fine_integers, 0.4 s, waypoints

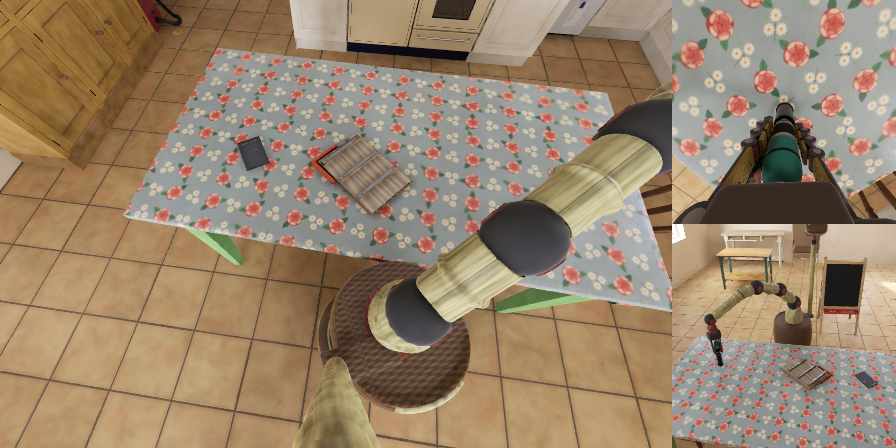R 263 -726 906, 0 1 -100, 40 -92 -1, 34. Base. Camera 31 162 1624, 38 -12 -91, -31 -95 0
26303,-72642,90578,-30692,-6331,-12,3362,0,0,0

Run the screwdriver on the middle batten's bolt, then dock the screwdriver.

26245,-72625,90343,-30679,-6325,-43,128,-7,-11,0
